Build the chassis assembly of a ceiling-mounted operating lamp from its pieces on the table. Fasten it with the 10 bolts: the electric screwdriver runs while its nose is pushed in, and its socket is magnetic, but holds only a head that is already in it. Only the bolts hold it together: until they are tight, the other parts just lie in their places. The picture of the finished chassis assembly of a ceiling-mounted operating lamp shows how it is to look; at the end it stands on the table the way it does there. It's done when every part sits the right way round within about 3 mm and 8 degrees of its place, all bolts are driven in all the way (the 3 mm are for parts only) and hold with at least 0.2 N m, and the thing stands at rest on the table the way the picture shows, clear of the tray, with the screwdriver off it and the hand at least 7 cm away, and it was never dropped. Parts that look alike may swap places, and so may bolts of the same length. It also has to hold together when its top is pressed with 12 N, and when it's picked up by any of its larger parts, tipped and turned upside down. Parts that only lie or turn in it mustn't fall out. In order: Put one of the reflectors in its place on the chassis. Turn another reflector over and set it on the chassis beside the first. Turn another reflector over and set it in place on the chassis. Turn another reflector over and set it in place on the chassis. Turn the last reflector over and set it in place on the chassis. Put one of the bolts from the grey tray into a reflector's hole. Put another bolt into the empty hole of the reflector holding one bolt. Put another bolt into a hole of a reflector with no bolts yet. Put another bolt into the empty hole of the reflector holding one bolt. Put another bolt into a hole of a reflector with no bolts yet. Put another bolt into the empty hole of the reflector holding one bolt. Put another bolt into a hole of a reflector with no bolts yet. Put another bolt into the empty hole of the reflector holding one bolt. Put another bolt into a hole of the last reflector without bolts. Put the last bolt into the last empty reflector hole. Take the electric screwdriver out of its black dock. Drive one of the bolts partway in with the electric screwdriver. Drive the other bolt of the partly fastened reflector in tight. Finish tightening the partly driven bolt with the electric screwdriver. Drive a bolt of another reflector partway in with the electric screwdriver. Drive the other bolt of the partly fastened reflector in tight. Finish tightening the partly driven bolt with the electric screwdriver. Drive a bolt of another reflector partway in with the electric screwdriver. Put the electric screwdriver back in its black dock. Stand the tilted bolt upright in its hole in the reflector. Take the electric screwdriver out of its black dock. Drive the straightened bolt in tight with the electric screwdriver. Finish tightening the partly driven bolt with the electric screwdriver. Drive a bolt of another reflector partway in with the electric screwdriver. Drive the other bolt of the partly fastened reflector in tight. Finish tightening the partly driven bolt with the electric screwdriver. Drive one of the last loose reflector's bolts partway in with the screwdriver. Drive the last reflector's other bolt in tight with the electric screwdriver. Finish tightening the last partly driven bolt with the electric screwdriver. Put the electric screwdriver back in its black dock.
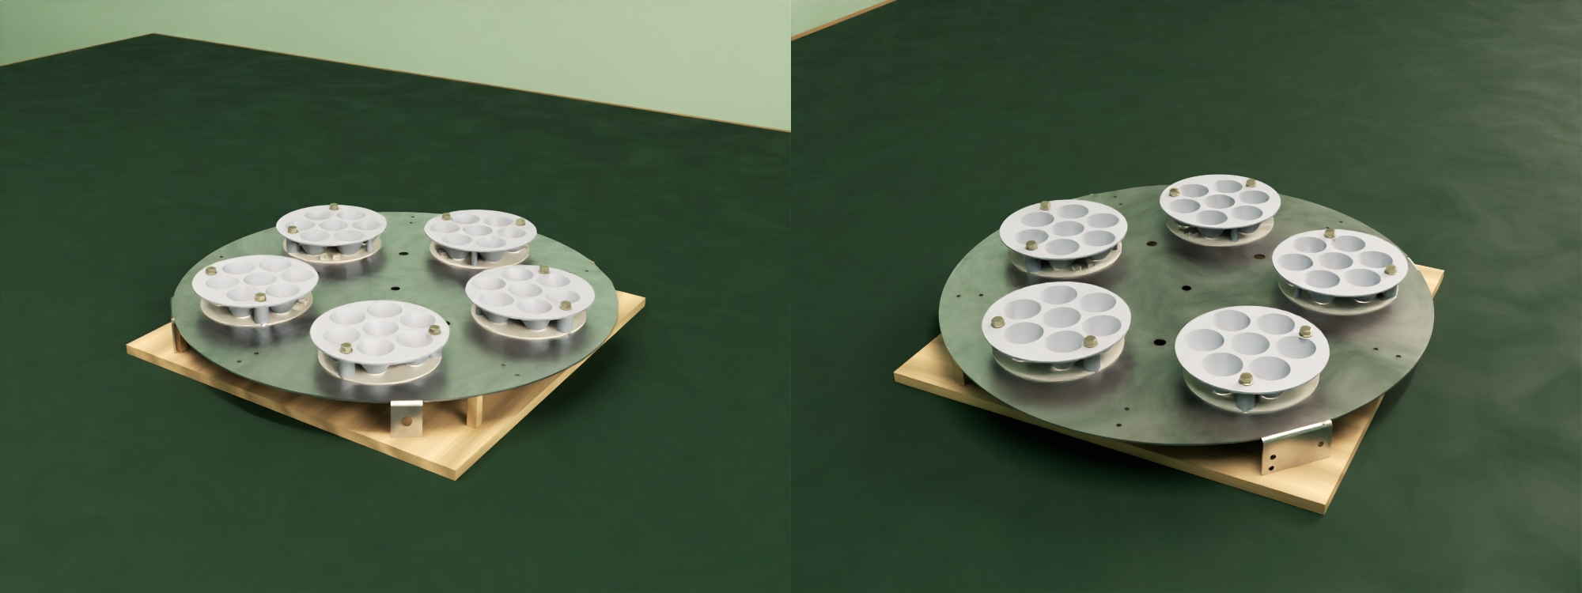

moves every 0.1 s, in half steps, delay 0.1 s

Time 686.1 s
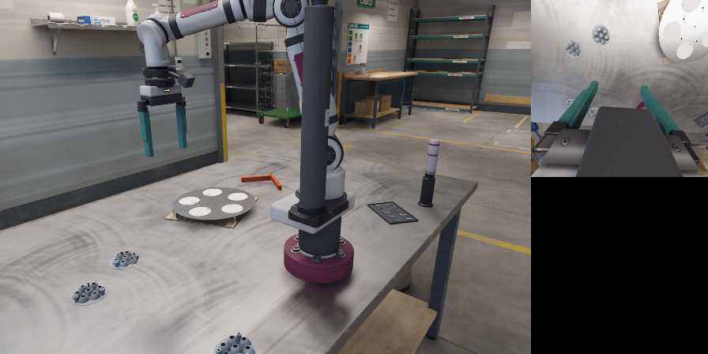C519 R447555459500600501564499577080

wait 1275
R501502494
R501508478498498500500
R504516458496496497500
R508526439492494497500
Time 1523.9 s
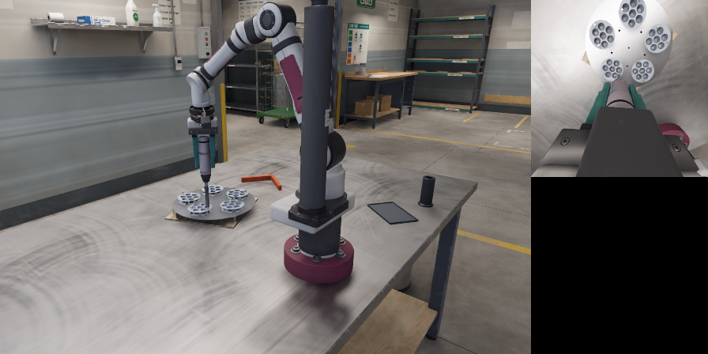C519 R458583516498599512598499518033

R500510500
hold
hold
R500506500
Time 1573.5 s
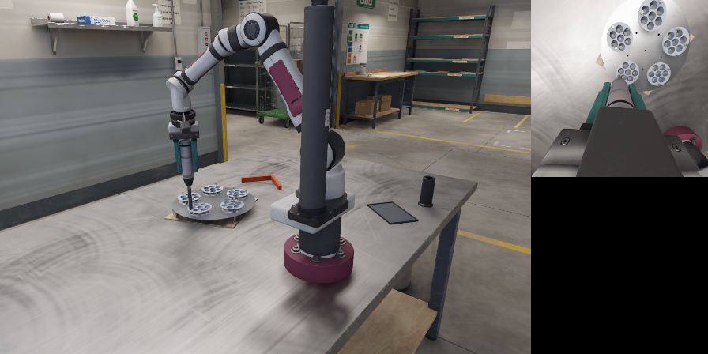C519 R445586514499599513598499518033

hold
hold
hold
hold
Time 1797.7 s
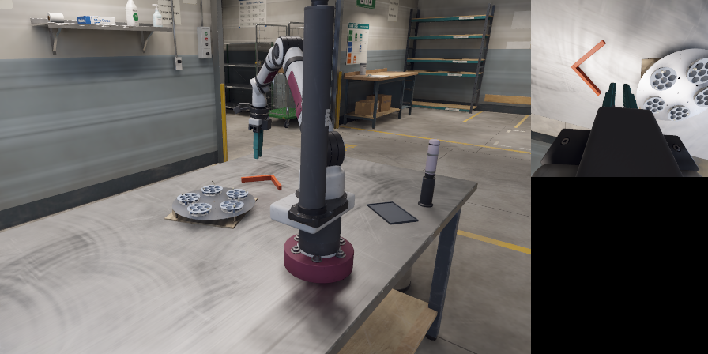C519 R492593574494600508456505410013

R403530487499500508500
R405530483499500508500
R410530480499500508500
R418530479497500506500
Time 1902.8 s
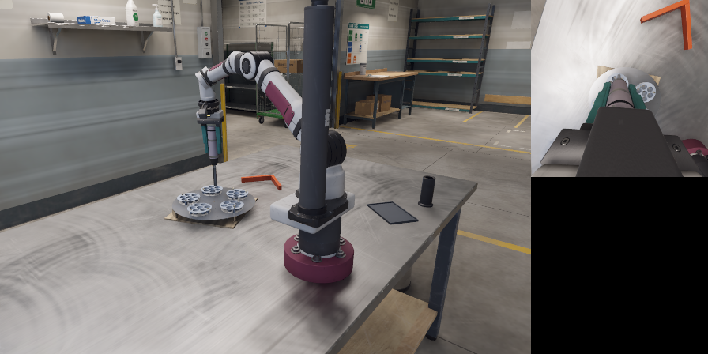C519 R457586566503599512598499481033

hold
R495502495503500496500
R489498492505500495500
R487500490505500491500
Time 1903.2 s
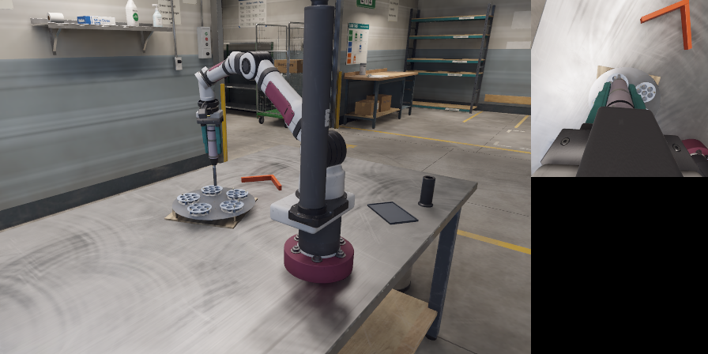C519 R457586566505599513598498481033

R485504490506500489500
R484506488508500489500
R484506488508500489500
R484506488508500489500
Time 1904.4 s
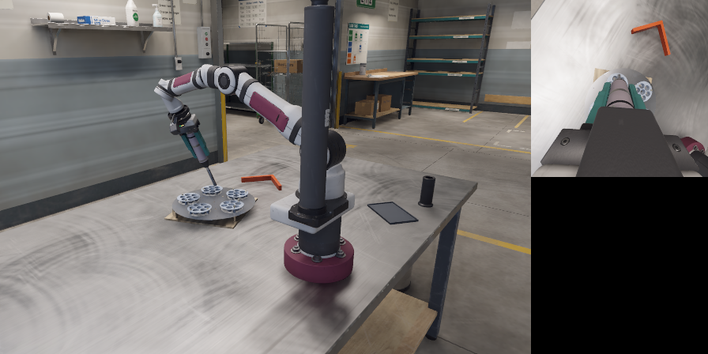C519 R448587559532589533594474478033

R498496500
R500490500
R500484500
R502482500500500502500
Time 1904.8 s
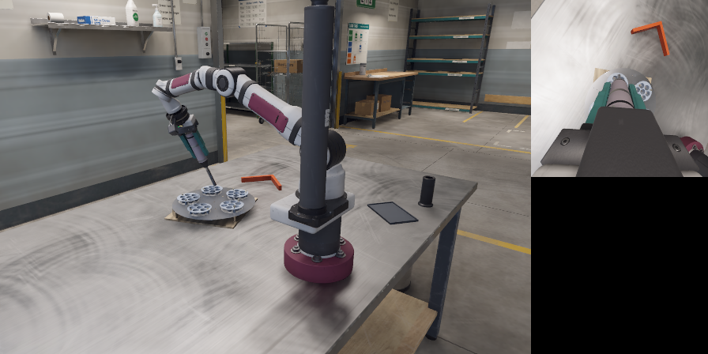C519 R447586559533589533594473478033

R504484503497500504500
R502484500495500509500
R500482498490500515500
R500484498485500520500
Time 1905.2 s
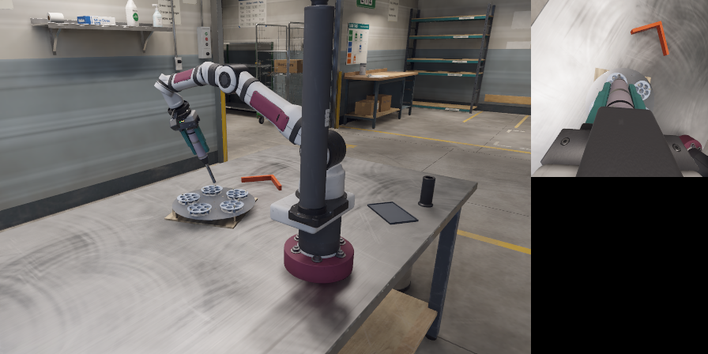C519 R448583559530590531595476479033

R500488498483500524500
R501494496482502526500
R501496496484502526500
R500500498487500520500
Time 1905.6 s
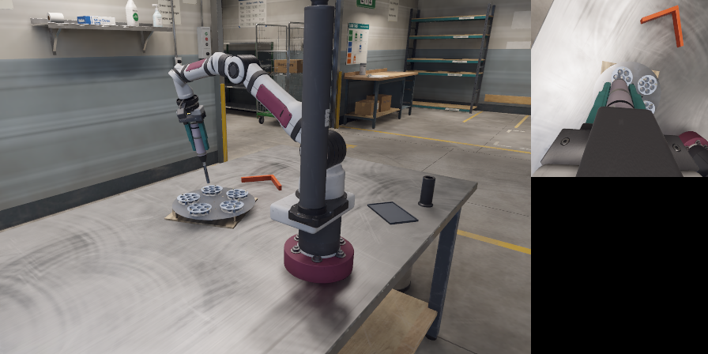C519 R448581559514597519598490480033

R502502500490500513500
hold
hold
hold
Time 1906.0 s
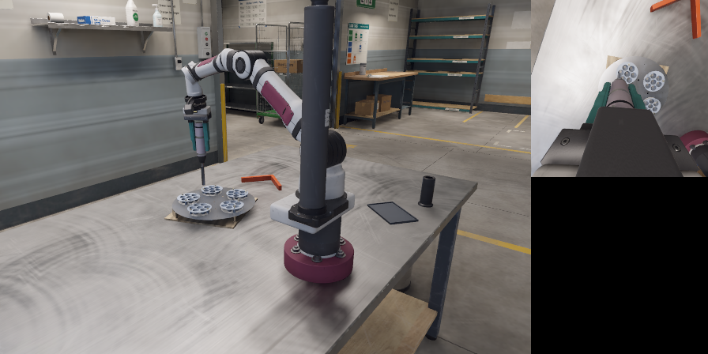C519 R448581558503599512598499480032

hold
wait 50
R500500498500504500500
R500500498500516500500
R500500500500526500500
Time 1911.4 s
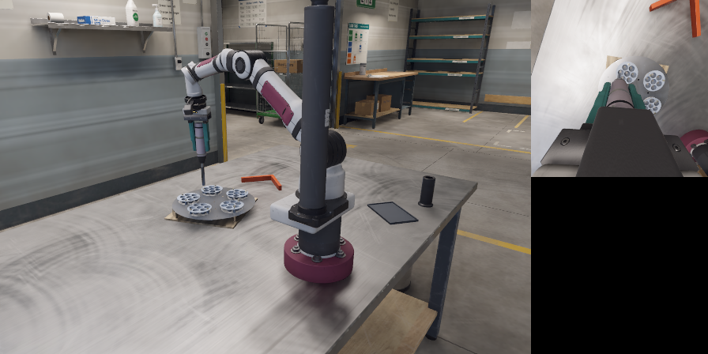C519 R448582558504599512597499477032

R502500500500528500500
R502500498500528502500
R502498498500528502500
R502498500500524500500
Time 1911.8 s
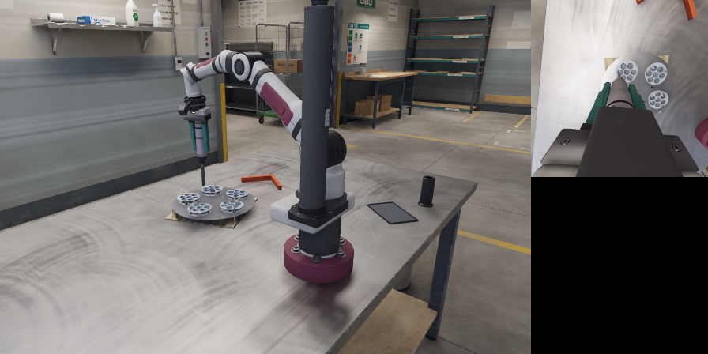C519 R448582558505599511591500458032

hold
hold
hold
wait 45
R499500496
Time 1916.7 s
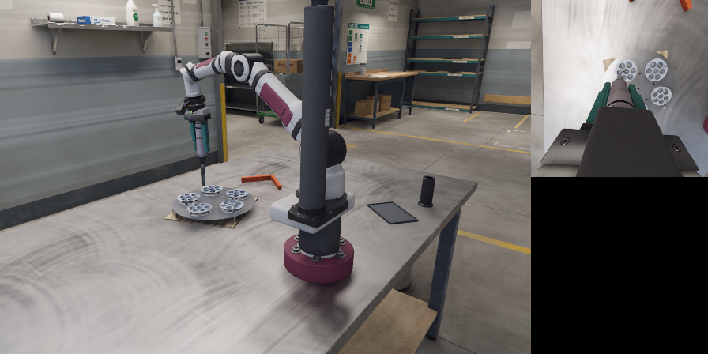C519 R448582558506599510587500451032

R497504494
R497506494
R499506496
R500506498
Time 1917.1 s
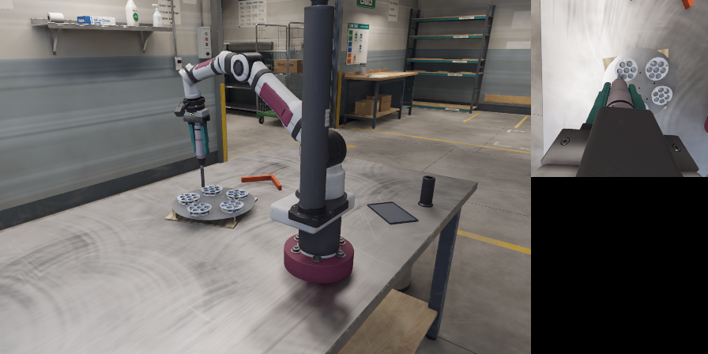C519 R448583557507599510587499451032

R500506500
R500504500
hold
R500498500
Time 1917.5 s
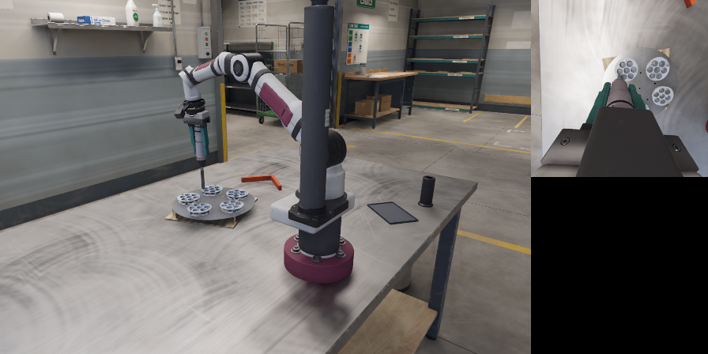C519 R448585557507599511587500451032

hold
hold
hold
hold
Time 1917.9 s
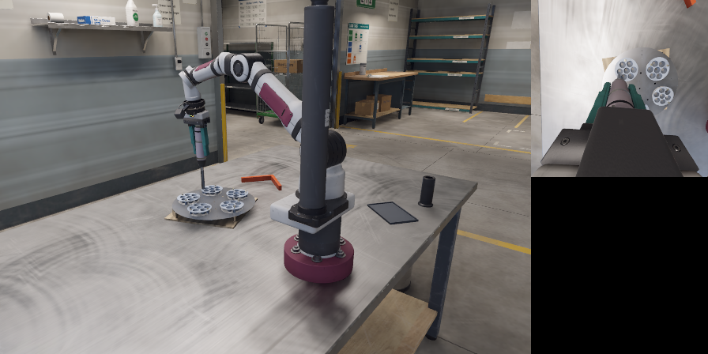C519 R448585557507599510587499451032

hold
hold
hold
hold
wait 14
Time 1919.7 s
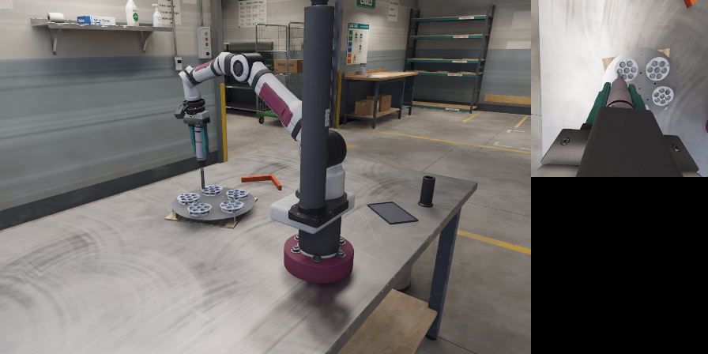C519 R448585557507599510587499451032

hold
hold
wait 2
R500500500
R500506500
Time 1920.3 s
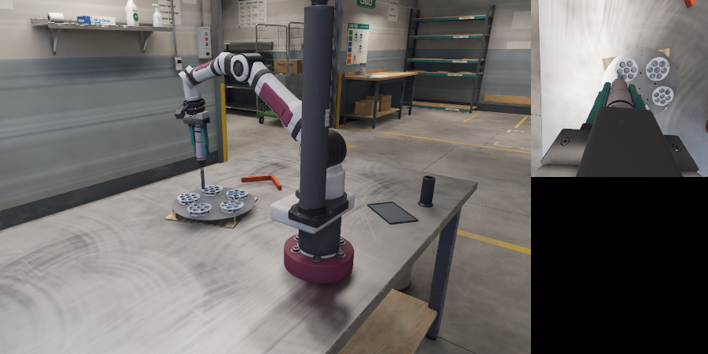C519 R448585557507599510587499451032

R500508500
R500510500
hold
R500508500
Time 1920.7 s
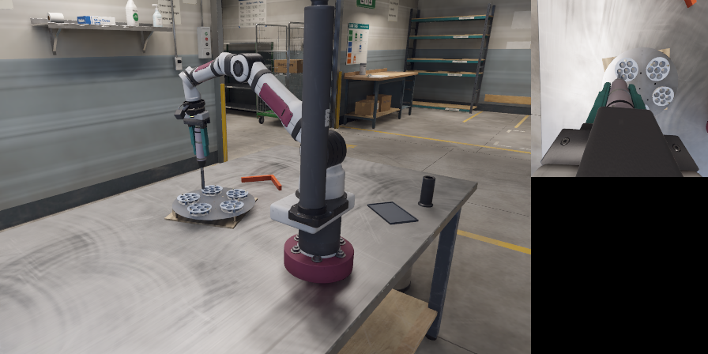C519 R448585557507599510587499451032

hold
hold
R500508500
hold
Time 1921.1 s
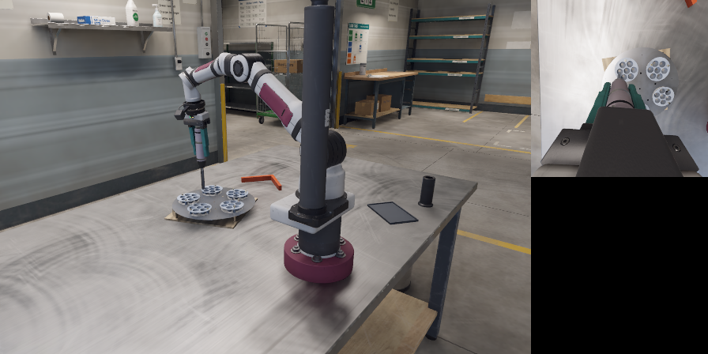C519 R448585557507599510587499451032

hold
hold
R500508500
hold
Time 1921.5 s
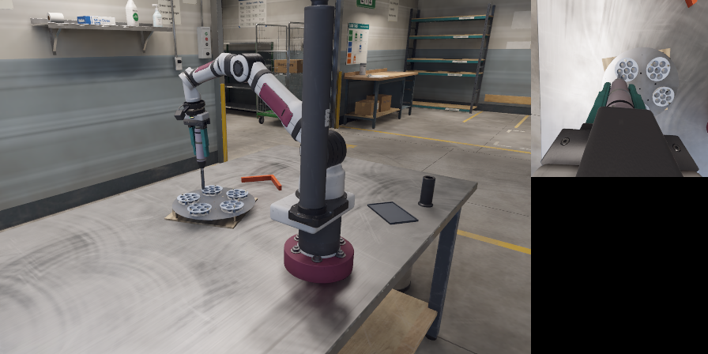C519 R448586557507599510587499451032

hold
hold
hold
hold
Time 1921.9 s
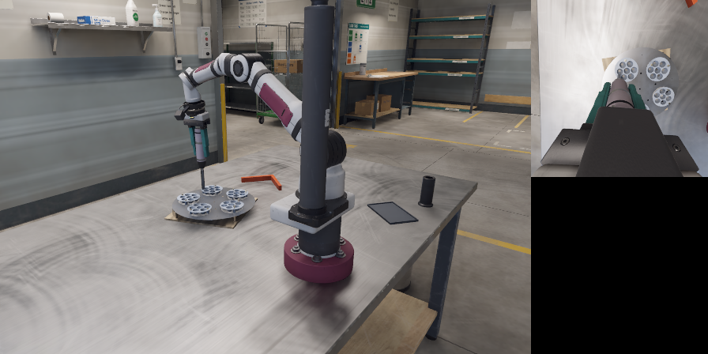C519 R448586557507599511587499451032

hold
hold
hold
hold
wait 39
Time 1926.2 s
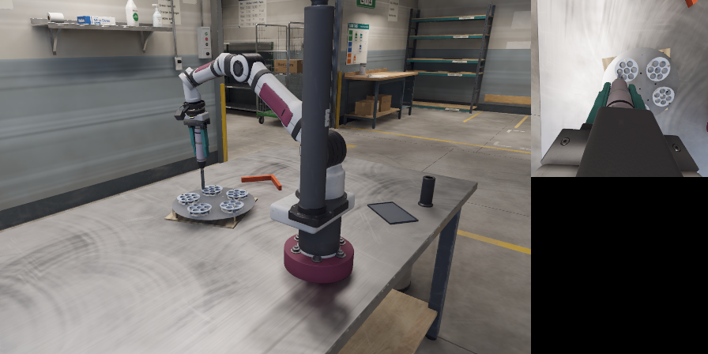C519 R448586557507599511587499451032

hold
hold
hold
hold
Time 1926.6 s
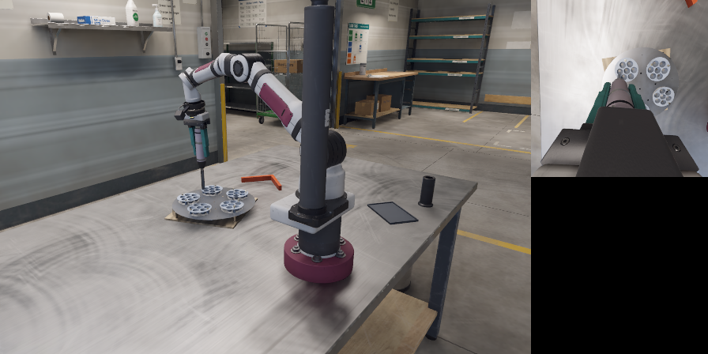C519 R448586557507599511587499451032

hold
hold
hold
hold
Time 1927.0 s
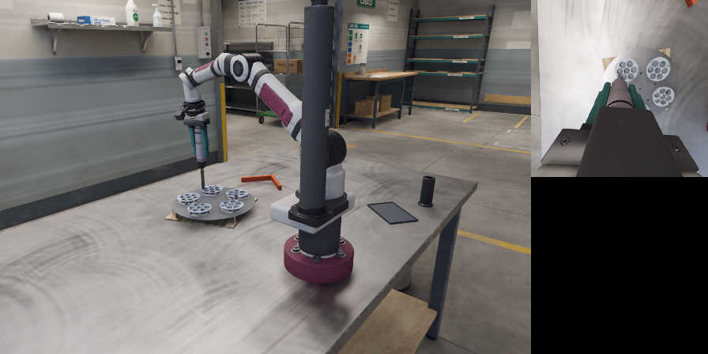C519 R448586557507599511587499451032

hold
hold
hold
hold
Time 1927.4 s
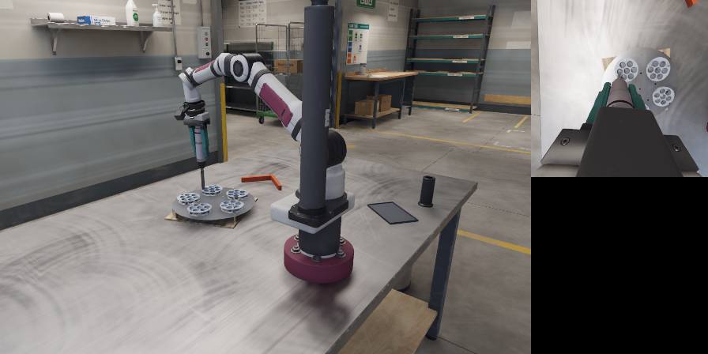C519 R448586557507599511587499451032

hold
hold
hold
hold
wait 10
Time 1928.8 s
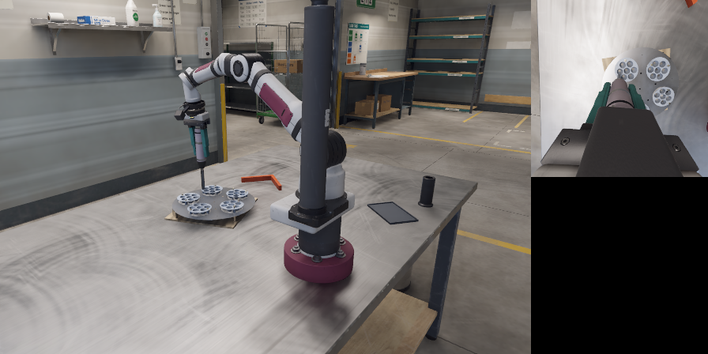C519 R448586557507599511587499451032

hold
hold
hold
hold
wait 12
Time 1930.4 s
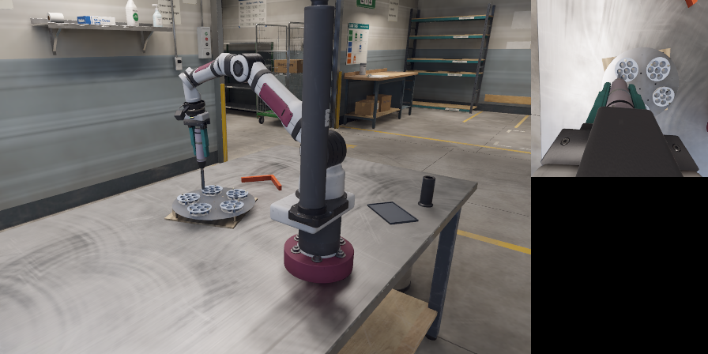C519 R448586557507599511587499451032

R499504496502500498500
R493500491505500497500
R489500488507500493500
R488504486509500491500
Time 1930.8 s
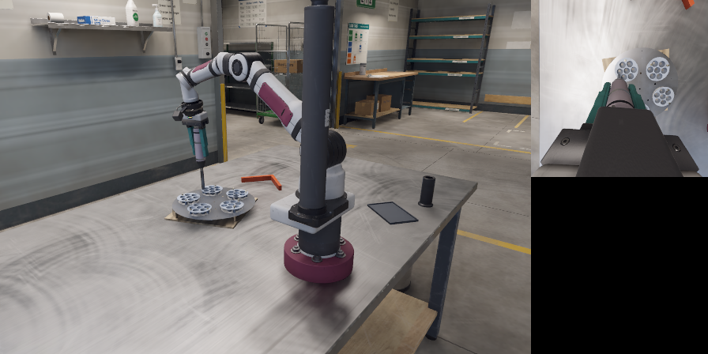C519 R447585556509599514587499451032

R488506484511500491500
R488504484511500491500
R488504484511500491500
R488508486509500491500
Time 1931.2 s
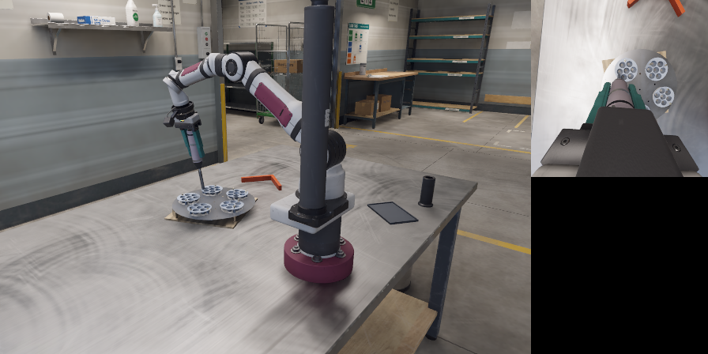C519 R445585553517596523587497450032

R488508486509500491500
R488508484511500491500
R488508484511500491500
R488508486509500491500
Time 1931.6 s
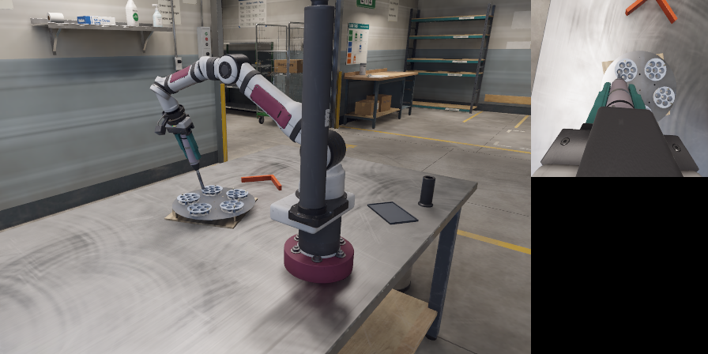C519 R442586550525591533586495450032

R491508489507500493500
R493506491505498497500
R497502495502500498500
R498498498500500500500
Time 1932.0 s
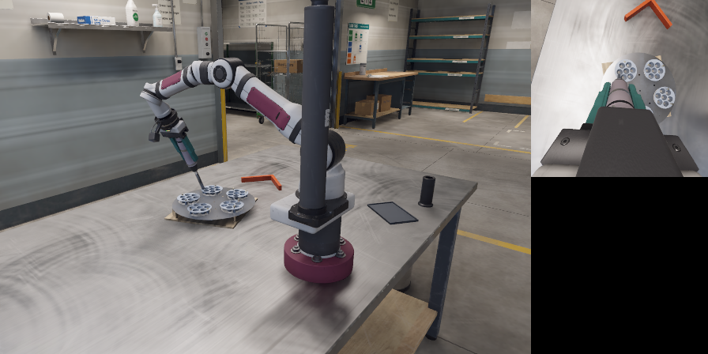C519 R441587548530587539586493449032

R500492500
R500486500
R502484502
R501484504498500502500
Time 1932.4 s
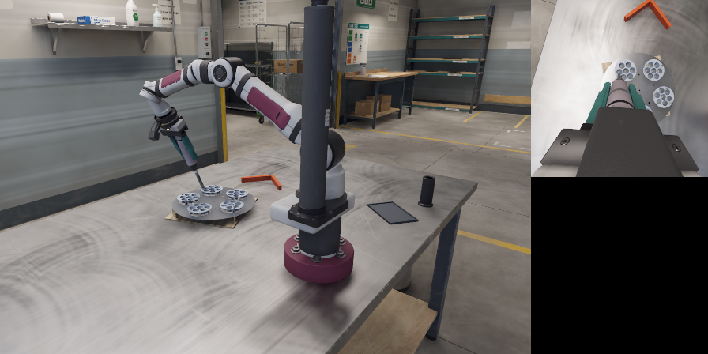C519 R441585548529587538586493449032

R515482506493500505500
R537482507491500509500
R557484512488500511500
R569488515484500512500
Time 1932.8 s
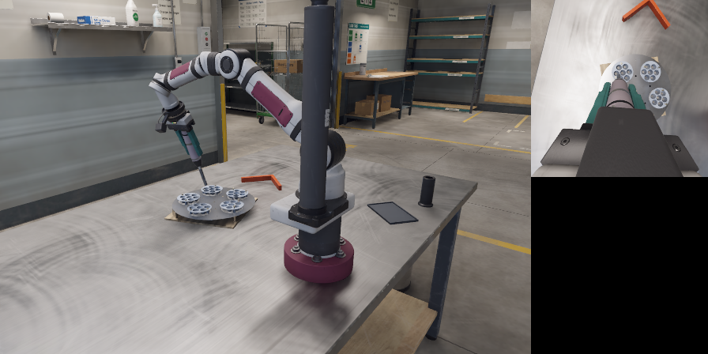C519 R446582549525591534586495450032

R576490516480500513500
R579492515480502513500
R578494517482502514500
R578496517482500514500
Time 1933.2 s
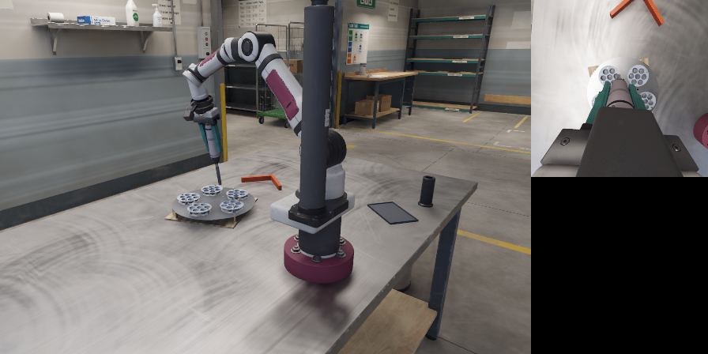C519 R462580553515597521587497450032

R565498513484500512500
R543500510491500507500
R524498505496500501500
R510498501498500500500
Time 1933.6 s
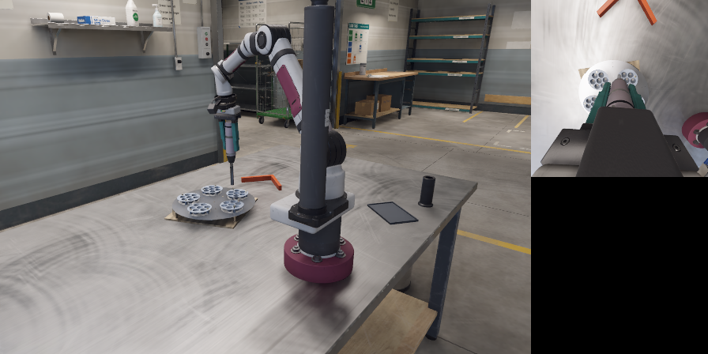C519 R474580556507599511587500451032

hold
hold
hold
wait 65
R500498500500510500500
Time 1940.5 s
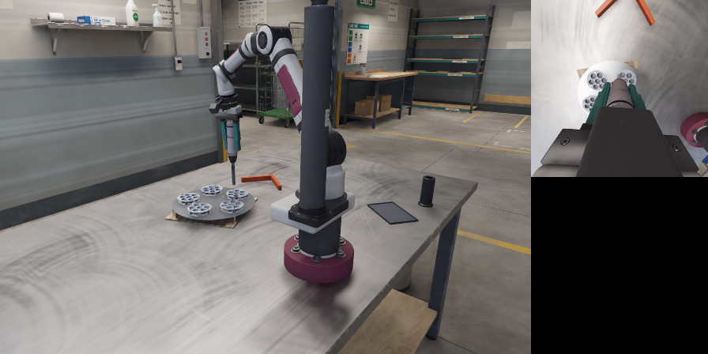C519 R475580556507599511587499451032

R500498500500524500500
R500498498500530500500
R500498498500532500500
R502498498500532502500
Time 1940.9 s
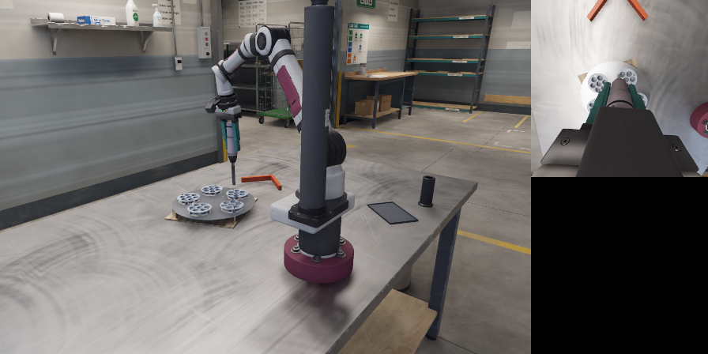C519 R475580556509599509577499437032

R502498498500532502500
R500498498500524500500
hold
hold
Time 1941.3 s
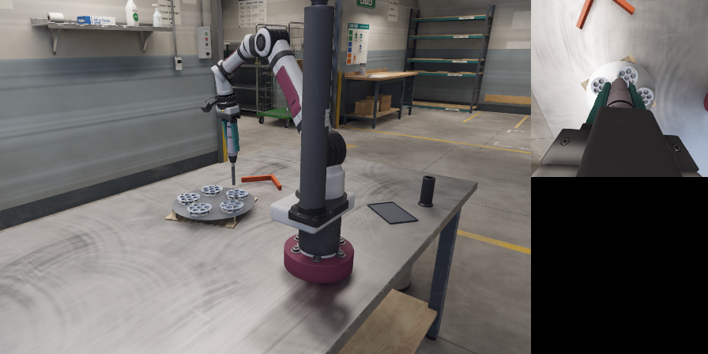C519 R475580555510599507563499423032

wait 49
R500500500
R496502497
R495506495
R497506495
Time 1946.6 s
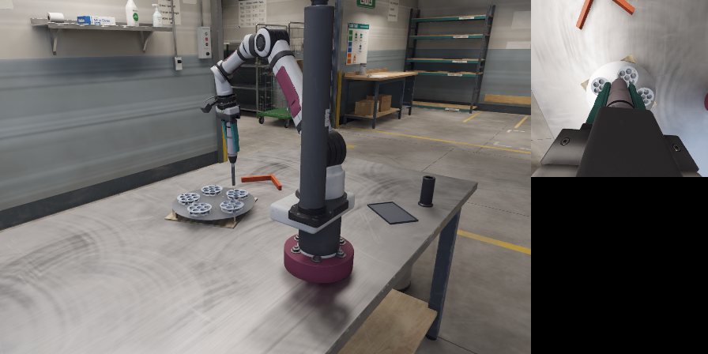C519 R475581555510599507563500423032

R500506498
R500506500
R500506500
hold
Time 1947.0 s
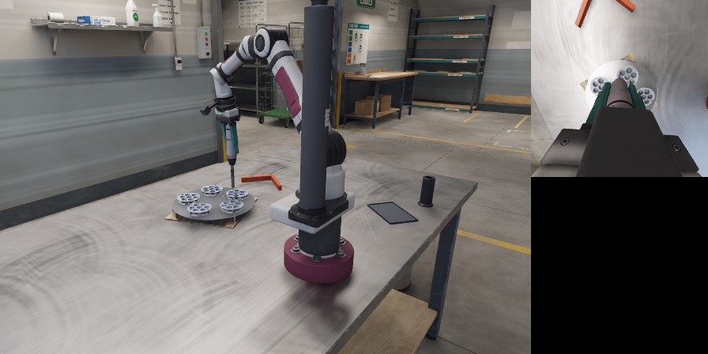C519 R474583555510599508563500423032

hold
hold
hold
hold
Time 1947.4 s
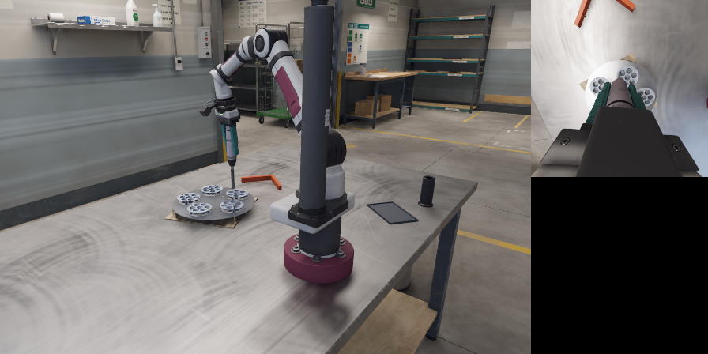C519 R474583555510599508563500423032

hold
hold
hold
hold
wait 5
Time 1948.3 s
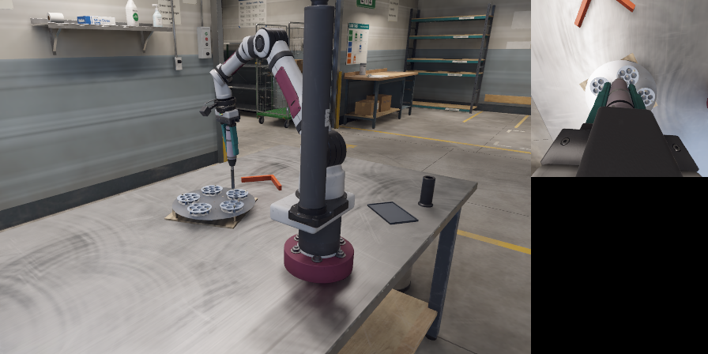C519 R474583555510599508563500423032

hold
hold
hold
hold
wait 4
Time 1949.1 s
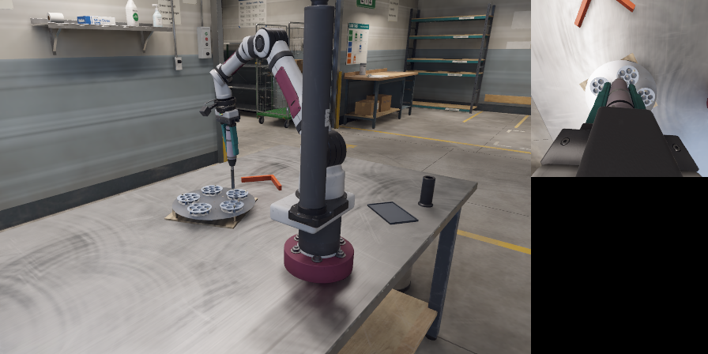C519 R474583555510599508563500423032

hold
hold
hold
hold
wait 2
